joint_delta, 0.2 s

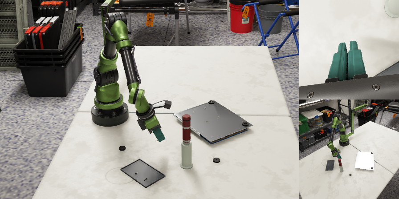R joints 51 22 -11 116 22 58 56, 259 -279 82, 35 21 -91, 36 -93 -8, 6. Camera 421 -1718 1019, -12 87 -47, 99 11 -4

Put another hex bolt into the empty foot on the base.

R487504535517580502458494
